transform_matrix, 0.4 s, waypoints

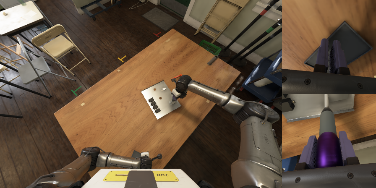R 455 -277 203, -20 -9 -98, 47 -88 -1, 36. L 27 -37 49, 1 -5 -100, -99 -12 0, 7. Base. Head 0 69. Camera 216 0 883, 36 0 -93, 0 -100 0
right matrix: 0.858 0.472 -0.201 0.455 0.463 -0.881 -0.094 -0.277 -0.222 -0.013 -0.975 0.203; gripper: 0.036
left matrix: 0.116 -0.993 0.006 0.027 -0.992 -0.116 -0.054 -0.037 0.054 0.000 -0.999 0.049; gripper: 0.007
base: 0.000 0.000 0.000
head: 0.002 1.200

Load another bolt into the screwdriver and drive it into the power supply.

right matrix: 0.856 0.475 -0.201 0.456 0.464 -0.880 -0.105 -0.277 -0.227 -0.003 -0.974 0.199; gripper: 0.000
left matrix: 0.116 -0.993 0.006 0.027 -0.992 -0.117 -0.054 -0.037 0.054 0.000 -0.999 0.048; gripper: 0.009
